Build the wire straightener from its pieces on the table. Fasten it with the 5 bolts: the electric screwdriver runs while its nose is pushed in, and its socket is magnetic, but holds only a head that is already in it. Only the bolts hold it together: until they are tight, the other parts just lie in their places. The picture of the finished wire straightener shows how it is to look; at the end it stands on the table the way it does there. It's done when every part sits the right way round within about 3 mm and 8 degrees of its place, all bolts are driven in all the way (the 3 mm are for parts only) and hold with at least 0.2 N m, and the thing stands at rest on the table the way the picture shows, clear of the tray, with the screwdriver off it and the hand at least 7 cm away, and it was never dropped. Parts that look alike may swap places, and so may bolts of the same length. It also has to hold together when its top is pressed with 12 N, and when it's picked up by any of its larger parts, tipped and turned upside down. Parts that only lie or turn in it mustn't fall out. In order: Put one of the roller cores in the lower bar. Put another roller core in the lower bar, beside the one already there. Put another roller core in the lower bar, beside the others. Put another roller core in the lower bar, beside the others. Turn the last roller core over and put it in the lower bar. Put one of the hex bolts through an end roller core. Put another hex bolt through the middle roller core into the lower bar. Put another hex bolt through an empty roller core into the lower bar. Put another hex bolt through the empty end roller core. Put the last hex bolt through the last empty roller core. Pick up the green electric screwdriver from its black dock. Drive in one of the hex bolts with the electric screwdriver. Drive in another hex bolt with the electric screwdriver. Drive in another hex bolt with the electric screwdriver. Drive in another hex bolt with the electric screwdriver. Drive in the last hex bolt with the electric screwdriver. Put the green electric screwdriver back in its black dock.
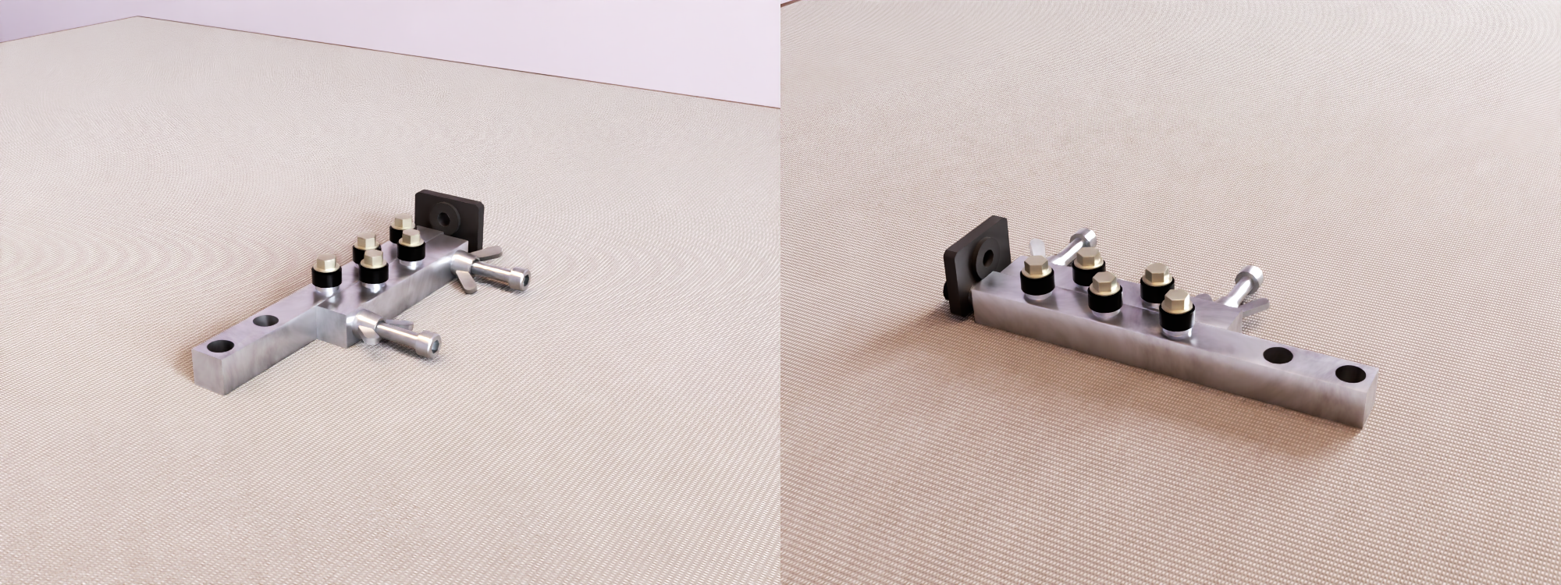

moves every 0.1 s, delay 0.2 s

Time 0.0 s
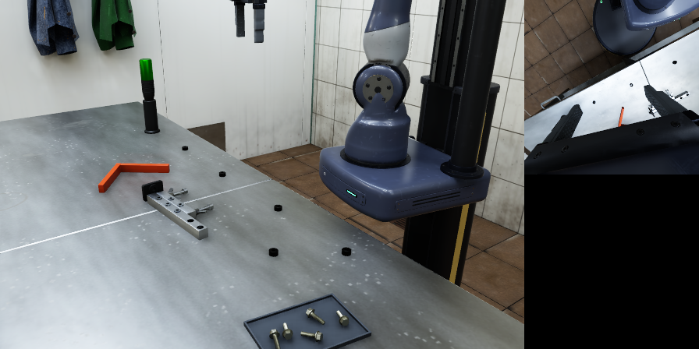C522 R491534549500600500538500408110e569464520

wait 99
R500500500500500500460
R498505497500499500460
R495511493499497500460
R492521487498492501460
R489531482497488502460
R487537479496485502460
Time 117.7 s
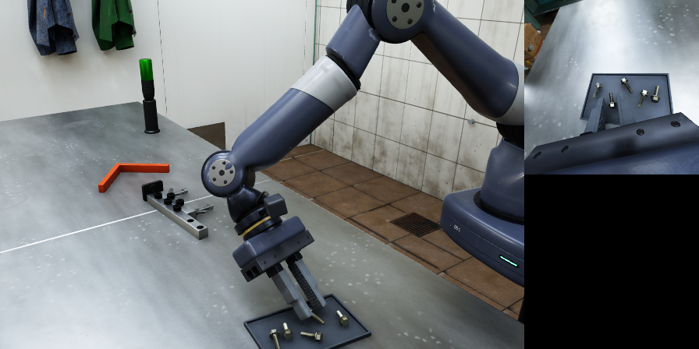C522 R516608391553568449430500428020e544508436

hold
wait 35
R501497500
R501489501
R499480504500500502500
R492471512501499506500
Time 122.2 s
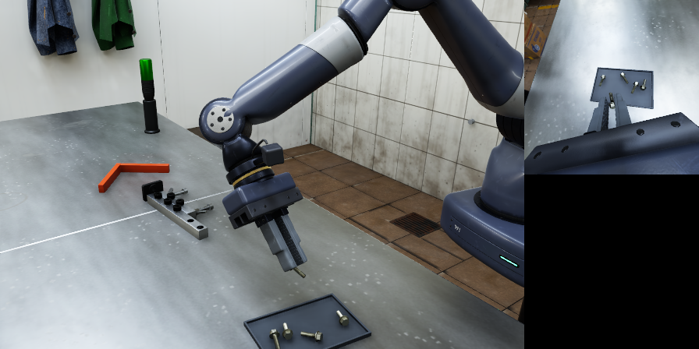C522 R509593401542576451432490427013e550497441

R469490541505496520500
R469492541505495521500
R468493543507494522500
R467495543508494522500
R466497542509494522500
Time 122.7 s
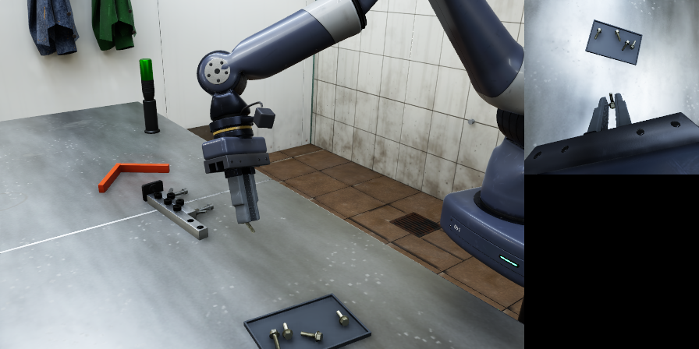C522 R491587423515590459446473421013e554491450

R467498541511494521500
R467499542512493521500
R468500541512493520500
R467501542513493519500
R466503543513493517500
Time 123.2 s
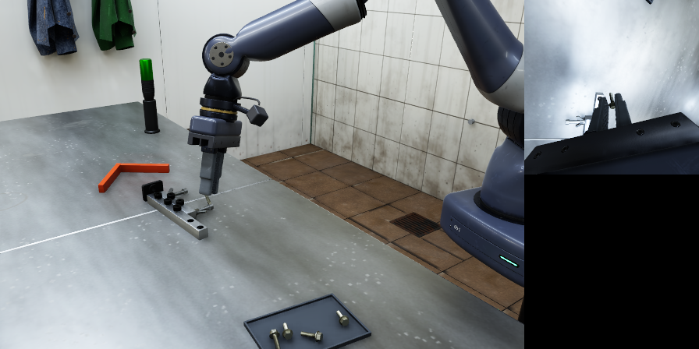C522 R473586446482595476468472410013e557488457

R466504543513493516500
R466505543513494514500
R469508540512495512500
R470511537511496511500
R476514530509497508500
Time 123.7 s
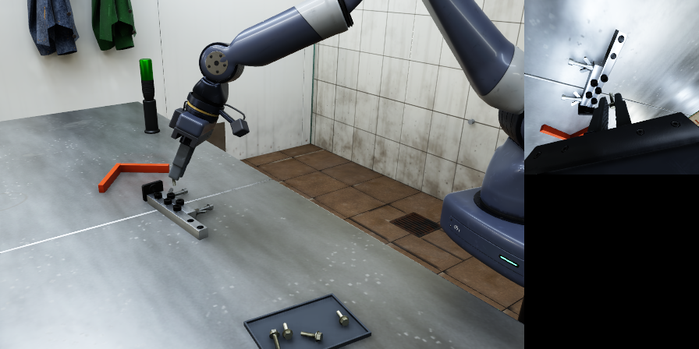C522 R454588469457590494486487402013e553492462

R484515521506498505500
R492514512503499503500
R498510504501499502500
R500506501
R501502500
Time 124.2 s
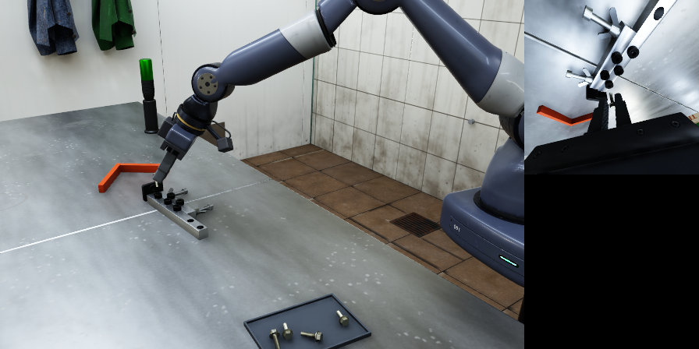C522 R445595481447585502491498400013e547501467

hold
hold
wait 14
R503501499
R504502498
R503503498
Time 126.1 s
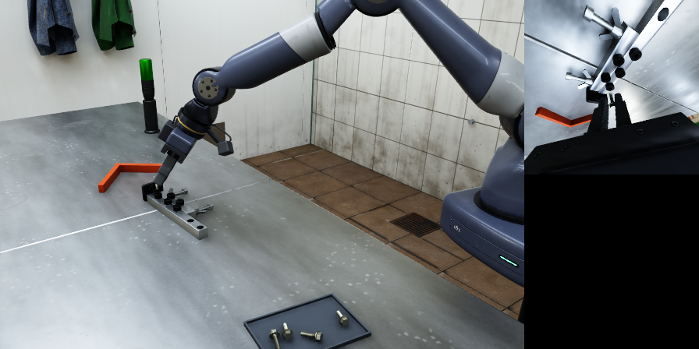C522 R445596481447585502492497400013e546501467

R502503499
R501503500
hold
R500501501
R500501501
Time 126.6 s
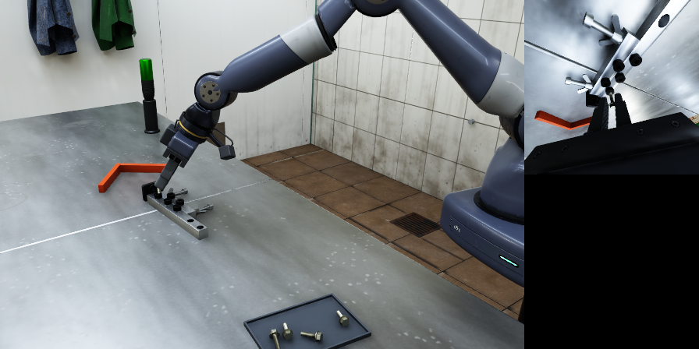C522 R446598480447585502492497400013e546501467

hold
R499500500
R499501500
R500502500
R501502500
